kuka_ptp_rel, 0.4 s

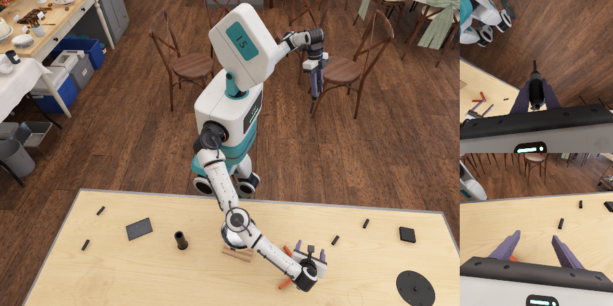R joints 58 40 -54 34 112 -90 74, 548 -315 827, 0 74 -67, 100 -1 0, 86. L joints 109 75 -66 124 111 -106 32, 356 300 1149, 28 -12 -95, 38 93 0, 30. Torso joints 367. Base. Camera 461 -854 2026, -29 56 -77, 91 42 -3

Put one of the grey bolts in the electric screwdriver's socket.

R: PTP_REL {A1 -1.22, A2 3.70, A3 -2.37, A4 3.67, A5 3.68, A6 1.90, A7 1.08}
L: PTP_REL {A1 -0.49, A2 -1.97, A3 -0.29, A4 -0.77, A5 -0.65, A6 0.65, A7 -0.56}
L: GRIP(0.0)
SET_base({forward 0.0, left 0.0, turn_left 11.40})
